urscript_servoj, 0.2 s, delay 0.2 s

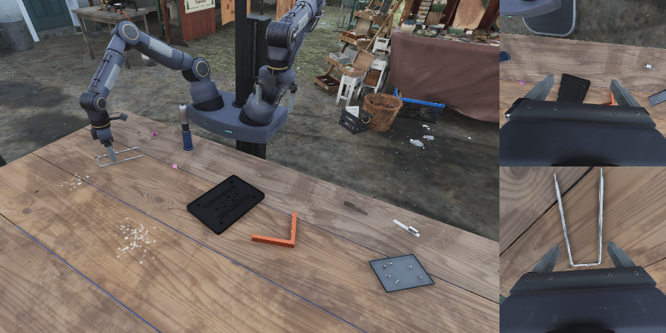R joints 14 50 11 76 -34 58 -136, 568 -274 799, -1 0 -100, 52 85 0, 94. L joints 6 -13 -1 108 -20 83 -5, 297 332 1057, 0 0 -100, 0 100 0, 110. Torso joints 455. Base. Camera 1096 676 1474, -69 -37 -63, -49 87 2
servoj([0.2379, 0.8696, 0.1956, 1.3216, -0.5986, 1.0108, -2.3690]) # right
rq_move(37) # right
servoj([0.1093, -0.2216, -0.0101, 1.8792, -0.3514, 1.4487, -0.0821]) # left
rq_move(0) # left
set_torso([0.455])
set_base([0.000, 0.000, 0.0000])

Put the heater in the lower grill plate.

servoj([0.2369, 0.8800, 0.1914, 1.3227, -0.6022, 0.9979, -2.3607]) # right
